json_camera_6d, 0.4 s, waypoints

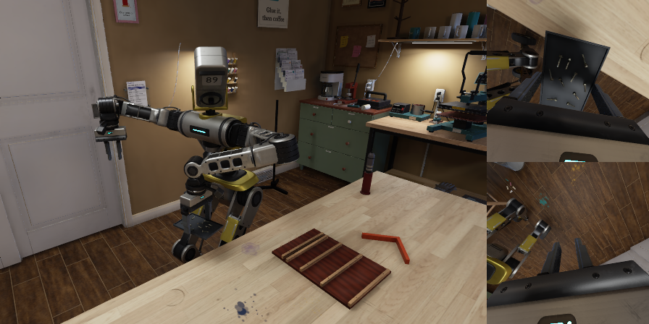R -524 -22 1230, 0 93 36, -96 9 -25, 27. L -157 211 1044, -1 93 36, -56 29 -77, 96. Base. Camera 679, 0 -93 -36
{"right": {"position": [-0.524, -0.022, 1.230], "rotation": [0.266, 0.353, -0.897, -0.964, 0.093, -0.249], "gripper": 0.027}, "left": {"position": [-0.157, 0.211, 1.044], "rotation": [0.827, 0.209, -0.521, -0.562, 0.292, -0.774], "gripper": 0.096}, "base": [0.000, 0.000, 0.000]}

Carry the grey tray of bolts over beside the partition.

{"right": {"position": [-0.515, -0.015, 1.212], "rotation": [0.313, 0.343, -0.886, -0.950, 0.104, -0.295], "gripper": 0.027}, "left": {"position": [-0.135, 0.209, 1.042], "rotation": [0.855, 0.195, -0.481, -0.519, 0.301, -0.800], "gripper": 0.086}, "base": [0.033, 0.003, 0.192]}
